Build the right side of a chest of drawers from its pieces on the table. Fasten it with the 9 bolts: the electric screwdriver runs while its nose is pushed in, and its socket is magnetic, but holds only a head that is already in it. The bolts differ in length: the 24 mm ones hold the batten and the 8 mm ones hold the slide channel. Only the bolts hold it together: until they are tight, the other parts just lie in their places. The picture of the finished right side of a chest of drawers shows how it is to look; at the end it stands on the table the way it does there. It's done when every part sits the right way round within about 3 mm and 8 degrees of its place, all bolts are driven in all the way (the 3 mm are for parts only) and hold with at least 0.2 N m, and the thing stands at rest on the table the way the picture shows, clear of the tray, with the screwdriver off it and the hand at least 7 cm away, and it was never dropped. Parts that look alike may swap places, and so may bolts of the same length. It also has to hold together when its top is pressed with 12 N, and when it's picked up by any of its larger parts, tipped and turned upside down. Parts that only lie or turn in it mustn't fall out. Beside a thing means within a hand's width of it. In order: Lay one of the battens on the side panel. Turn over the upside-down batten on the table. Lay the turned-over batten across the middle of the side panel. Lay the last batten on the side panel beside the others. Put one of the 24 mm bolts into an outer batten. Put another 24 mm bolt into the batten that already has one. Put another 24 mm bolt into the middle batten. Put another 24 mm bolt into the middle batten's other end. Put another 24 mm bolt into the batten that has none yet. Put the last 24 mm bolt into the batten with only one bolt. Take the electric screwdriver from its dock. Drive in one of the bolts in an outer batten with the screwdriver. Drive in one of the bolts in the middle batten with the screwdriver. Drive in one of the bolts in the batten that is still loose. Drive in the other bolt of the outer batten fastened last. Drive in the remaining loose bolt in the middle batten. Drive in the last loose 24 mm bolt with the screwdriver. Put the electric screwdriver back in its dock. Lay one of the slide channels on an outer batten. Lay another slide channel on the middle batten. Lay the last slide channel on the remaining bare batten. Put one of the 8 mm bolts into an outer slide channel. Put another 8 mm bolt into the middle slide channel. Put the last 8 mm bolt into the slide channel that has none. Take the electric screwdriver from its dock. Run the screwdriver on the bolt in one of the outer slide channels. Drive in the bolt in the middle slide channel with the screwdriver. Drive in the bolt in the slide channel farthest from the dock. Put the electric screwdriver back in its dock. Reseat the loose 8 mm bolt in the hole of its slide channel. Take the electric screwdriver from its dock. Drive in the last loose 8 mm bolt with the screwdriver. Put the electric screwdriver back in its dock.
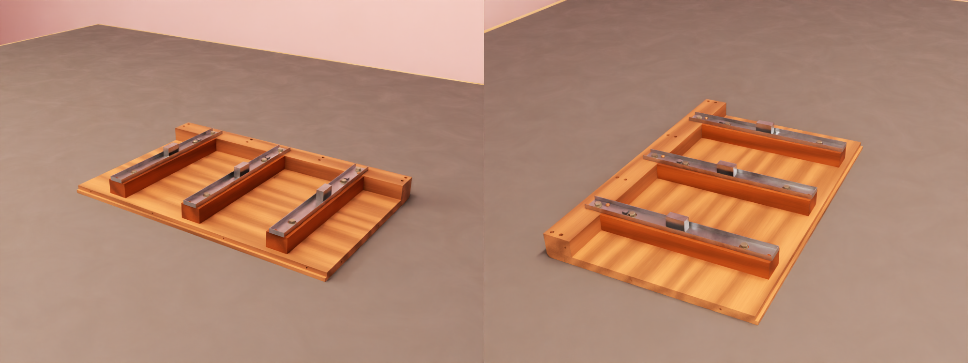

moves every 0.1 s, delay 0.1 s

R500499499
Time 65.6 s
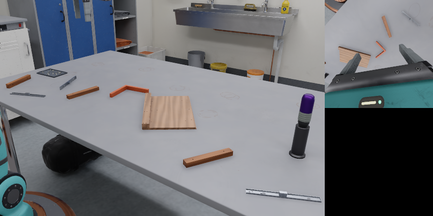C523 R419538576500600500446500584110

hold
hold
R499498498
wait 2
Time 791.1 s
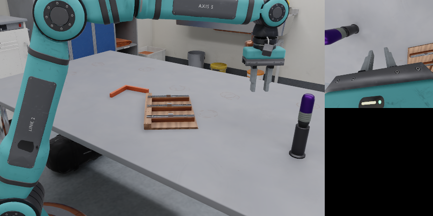C523 R574577471500600498400500498030

R444516527
R444516526
R445516527501500500500
R445516527
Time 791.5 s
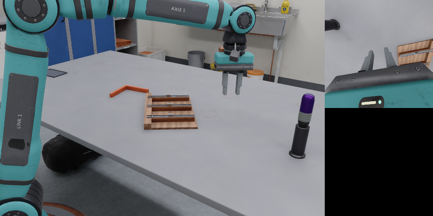C523 R553585482501600498400501498030

R446517527
R446517528
R446518529
R446518528
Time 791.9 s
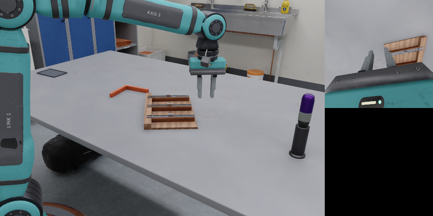C523 R534591492501600499400501498030

R446519528
R445518527
R445518528
R445517528
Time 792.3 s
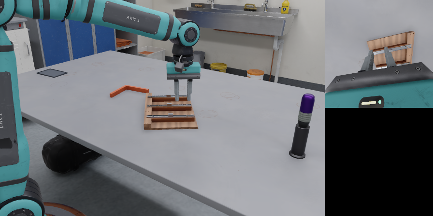C523 R515598502501600498400501498030

R446516527
R452515524
R461514519
R475515512
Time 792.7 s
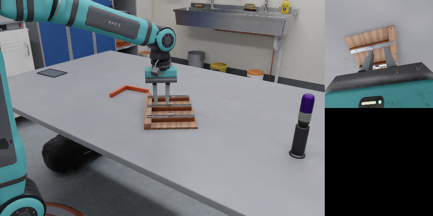C523 R497604512501600498400501498030

R486516506
R494514501
R498510499
R500505499
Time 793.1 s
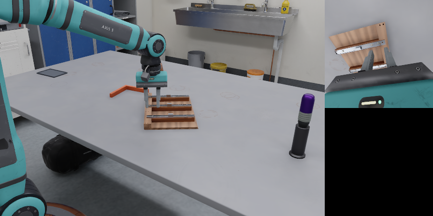C523 R491609515501600499400501498030

hold
hold
hold
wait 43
R499499499500500500482
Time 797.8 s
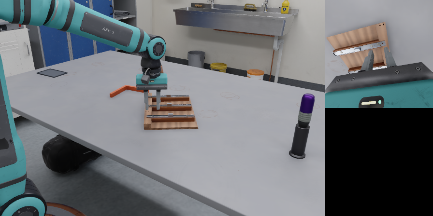C523 R491611515500600499400500498030

R499501498500504500500
R499502497500508500500
R500504496500512500500
R500504495500513500500
